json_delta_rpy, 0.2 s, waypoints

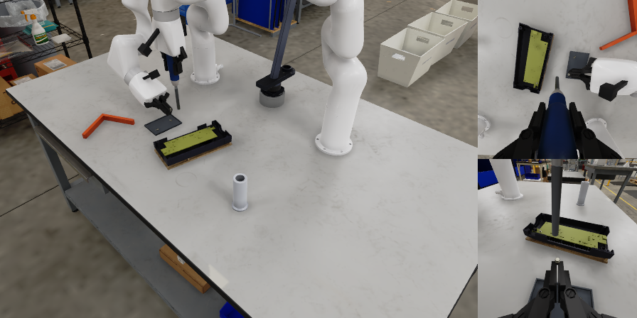R 392 -163 78, -7 91 -41, 99 10 3, 2. L 383 -98 265, -1 0 -100, 4 -100 0, 34. Camera 1011 800 818, -54 -52 -66, -70 72 0

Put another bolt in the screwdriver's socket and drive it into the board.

{"right": {"position": {"x": -4.5, "y": 27.2, "z": -9.5}, "rotation": {"roll": 2.8, "pitch": 2.1, "yaw": -0.5}, "grip": 0.00}, "left": {"position": {"x": 2.1, "y": -2.4, "z": -7.0}, "rotation": {"roll": -0.4, "pitch": -0.3, "yaw": 2.5}, "grip": 0.00}}
